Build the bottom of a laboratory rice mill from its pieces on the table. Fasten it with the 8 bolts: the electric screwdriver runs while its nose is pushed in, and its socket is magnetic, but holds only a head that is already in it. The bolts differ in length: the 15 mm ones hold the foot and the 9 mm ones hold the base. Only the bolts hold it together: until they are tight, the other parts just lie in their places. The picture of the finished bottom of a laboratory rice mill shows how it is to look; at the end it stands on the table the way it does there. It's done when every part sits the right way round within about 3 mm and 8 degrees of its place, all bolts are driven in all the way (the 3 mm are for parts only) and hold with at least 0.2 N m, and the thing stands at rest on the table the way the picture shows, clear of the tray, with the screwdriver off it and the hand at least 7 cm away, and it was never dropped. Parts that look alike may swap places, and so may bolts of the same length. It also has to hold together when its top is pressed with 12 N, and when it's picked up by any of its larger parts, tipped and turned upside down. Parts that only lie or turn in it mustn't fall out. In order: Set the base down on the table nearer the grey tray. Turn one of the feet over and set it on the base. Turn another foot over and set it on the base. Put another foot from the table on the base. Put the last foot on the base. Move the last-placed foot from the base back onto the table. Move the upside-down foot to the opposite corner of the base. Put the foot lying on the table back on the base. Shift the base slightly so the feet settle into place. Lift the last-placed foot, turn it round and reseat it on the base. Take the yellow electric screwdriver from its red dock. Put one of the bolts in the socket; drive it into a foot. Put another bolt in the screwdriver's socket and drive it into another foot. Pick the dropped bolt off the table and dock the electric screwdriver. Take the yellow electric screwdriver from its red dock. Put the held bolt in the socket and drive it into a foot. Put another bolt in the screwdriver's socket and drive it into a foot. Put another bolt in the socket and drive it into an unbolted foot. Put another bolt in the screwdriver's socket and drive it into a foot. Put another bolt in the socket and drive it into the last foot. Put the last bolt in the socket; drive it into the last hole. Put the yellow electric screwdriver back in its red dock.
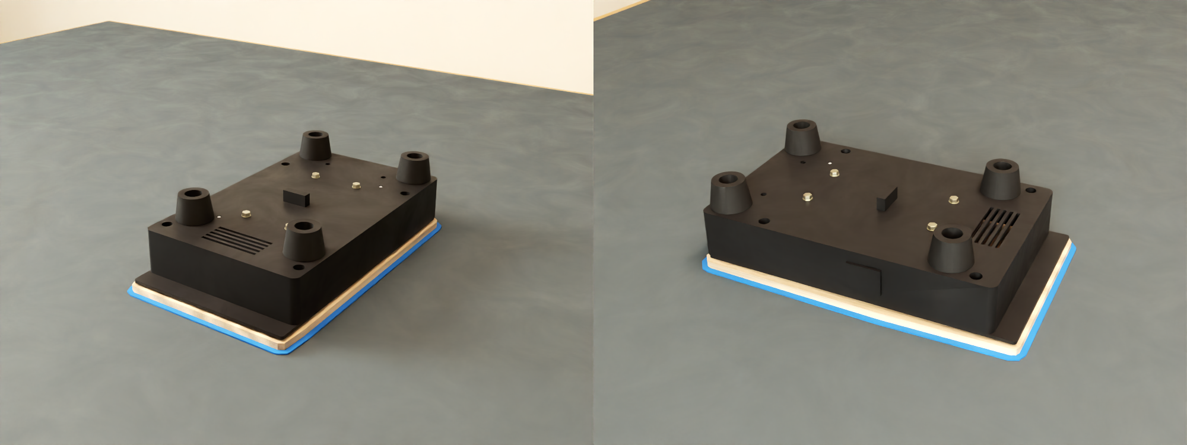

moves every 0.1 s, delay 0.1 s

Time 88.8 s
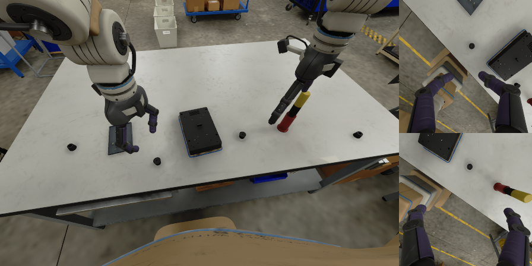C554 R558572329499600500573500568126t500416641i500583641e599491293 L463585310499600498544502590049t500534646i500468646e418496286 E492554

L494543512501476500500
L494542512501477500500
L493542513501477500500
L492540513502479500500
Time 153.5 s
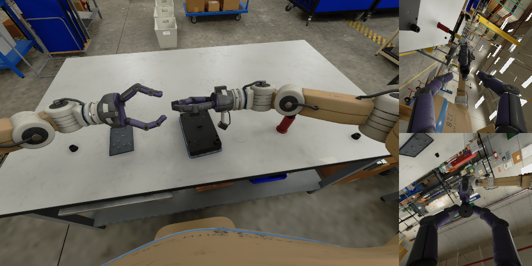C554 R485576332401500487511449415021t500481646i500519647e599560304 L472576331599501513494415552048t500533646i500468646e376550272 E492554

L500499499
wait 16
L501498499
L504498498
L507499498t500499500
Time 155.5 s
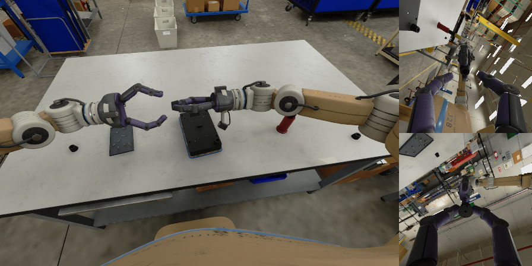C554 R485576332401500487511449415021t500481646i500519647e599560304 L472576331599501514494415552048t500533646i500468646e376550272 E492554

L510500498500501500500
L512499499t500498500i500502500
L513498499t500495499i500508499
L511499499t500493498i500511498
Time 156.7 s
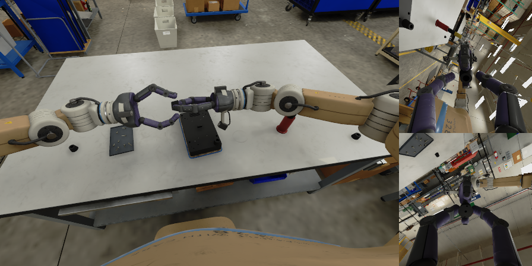C554 R485576332401500487511449415021t500481646i500519647e599560304 L481576331599501513494415552038t500527646i500473646e380552276 E492554

L500499498t500495500i500504500
Lt500495500i500504500
Lt500495500i500504500
Lt500499500i500504500
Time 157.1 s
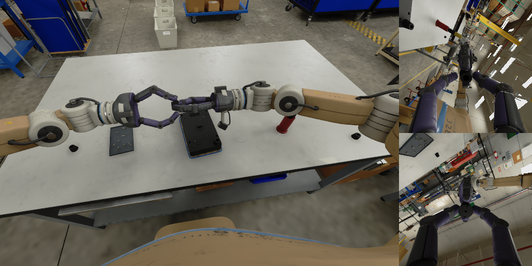C554 R485576332401500487511449415021t500481646i500519647e599560304 L481576331599501513494415552027t500521646i500478646e380552276 E492554

Li500504500
Li500504500
Li500504500
Rt500508497i500489496 Lt500498499i500501500
Rt500503499i500495499 Lt500494498i500505498
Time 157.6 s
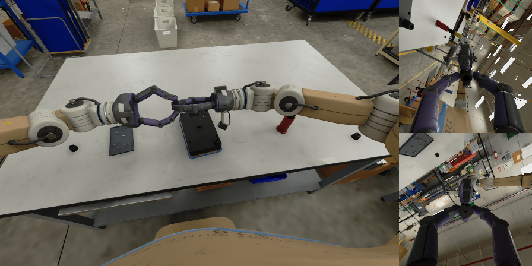C554 R485576332401500487511449415021t500481646i500519646e599560304 L481576331599501513494415552023t500522647i500482647e380552276 E492554

Rt500499500i500501500 Lt500491497i500509496
Rt500497500i500503500 Lt500490496i500512495
Rt500495500i500504500 Lt500490497
Rt500488500i500512500
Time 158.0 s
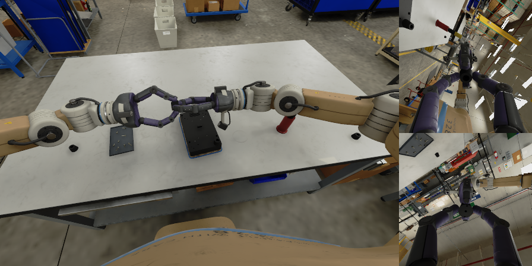C554 R485576332401500487511449415025t500479646i500521647e599560304 L481576331599501513494415552020t500520646i500483646e380552276 E492554

Rt500490500i500510500 Li500512496
hold
Ri500502500
Lt500492497
hold
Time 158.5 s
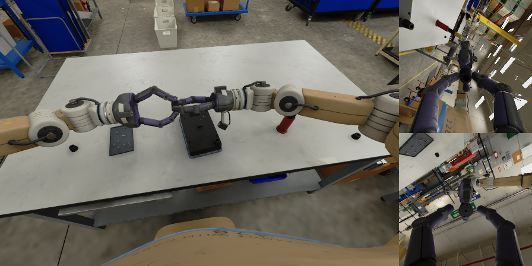C554 R485576332401500487511449415046t500468646i500531647e599560304 L481576331599501513494415552020t500519646i500483646e380552276 E492554

R502499499
R506498500
R512498501
R518498501
R521499501
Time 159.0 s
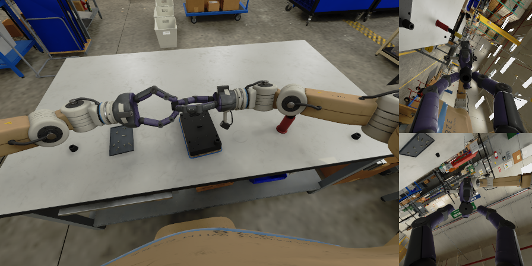C554 R487576332401500487511449415046t500468646i500531647e601559304 L481576331599501513494415552020t500519646i500483646e380552276 E492554

R521499502
R513499501
R505499500
hold
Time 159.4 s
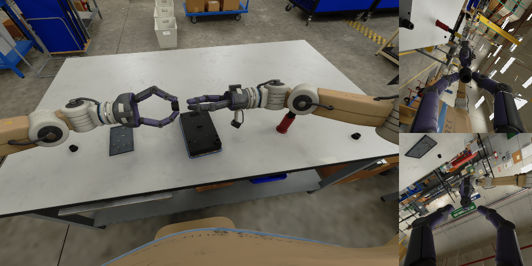C554 R495576333401500487511449415046t500468646i500531647e606558301 L481576331599501513494415552020t500519646i500483646e380552276 E492554

hold
hold
hold
hold
hold
hold
hold
hold
hold
hold
hold
Li500513495
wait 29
R501498499 L499499499
R507498500 L495500500496500501500
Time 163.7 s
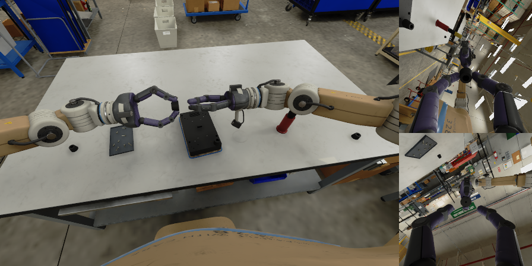C554 R495576333401500487511449415046t500468646i500531647e606558301 L481576331599501513494415552020t500520646i500483646e380552276 E492554

R516499501500500499500 L489502500490500504500
R527499501500500497500 L480504502483499508500
R536498501501500493500 L471507503476497511500
R539496500503500485500 L466508503472496513500
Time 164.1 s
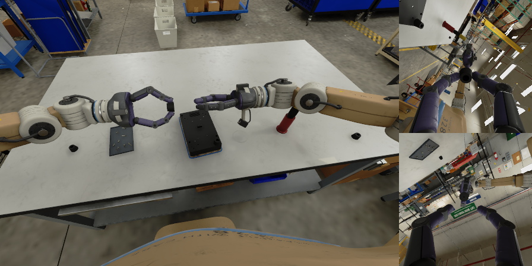C554 R502576334401502487510449415046t500468646i500531647e610556299 L476578332599509513499423564020t500520646i500483646e377548274 E492554

R539495498504499477500 L464508502471495514500
R538494497505499470500 L464508503470492515500
R536494495505499468500 L465509503471491514500
R536493495506499466500 L464509503472489515500
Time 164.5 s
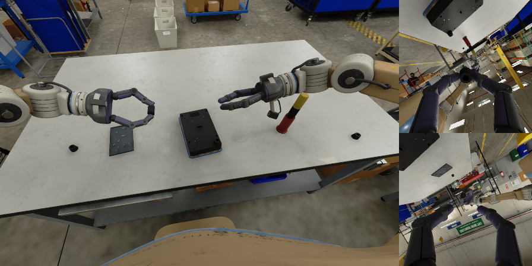C554 R518576334406532488495452412046t500468646i500531647e619541294 L461583333594533512503457590020t500520646i500483646e372539271 E492554

R535494494506498465500e492452504 L464509503472487515500
R535494495506498464500 L464509503473485515500e506476506
R536495496505499464500e479456509 L464511503474484516500
R535495495505499465500 L465510504476483516500e511480510
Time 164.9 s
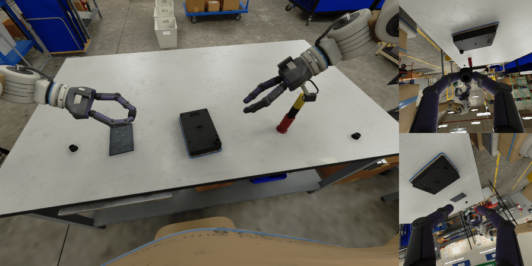C554 R535576332432573492475467409046t500468646i500531647e619522294 L445589335582556510489497599020t500520646i500483646e372531271 E492554

R534498494505499465500e470458507 L467511503477482516500
R532496495505498466500e465449504 L467508504479480516500
R531498495505499469500e463453501 L466511503480478516500
R524498496504500476500e468464499 L466510504482478517500
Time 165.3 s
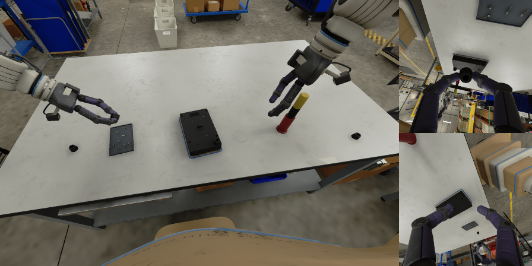C554 R550575330475597497466489407046t500468646i500531647e609504296 L429594336564576508460525588020t500520646i500483646e376523274 E492554

R517498498503500483500e473475499 L466511504483476518500
R509499499501499491500 L467510504485475517500
L467510504486474517500
L467511504488474518500
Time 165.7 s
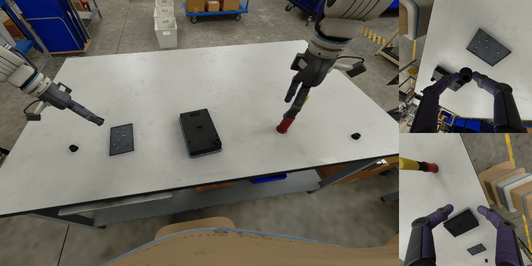C554 R559574330500600501465501406046t500468646i500531647e600493295 L414599338542590505426531560020t500519646i500483646e383519279 E492554

L467512504490474518500
L468511504492474518500
L471509504494476517500
L477507503496481513500
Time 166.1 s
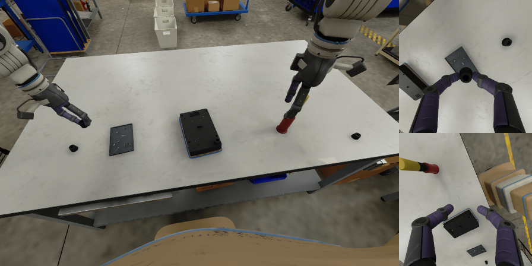C554 R559575330501600501465501406046t500468646i500531647e599493295 L399604340517599502404516521020t500519646i500483646e391519285 E492554

L486505502498488509500
L494503500499495505500t500492498
hold
L500499498
